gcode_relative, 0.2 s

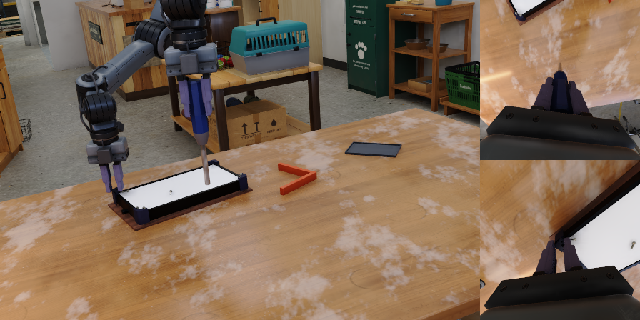R 488 -23 56, 0 0 -100, -86 50 0, 19. L 400 340 306, 0 1 -100, -83 56 0, 30. Base. Camera 867 1295 583, -47 -81 -35, -84 53 -10

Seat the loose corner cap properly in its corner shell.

T1 G91 G1 X0.4 Y0.0 Z1.8 A0.0 B0.0 C0.0 S15.9
T2 G91 G1 X0.0 Y0.0 Z0.0 A0.0 B0.0 C0.0 S0.0
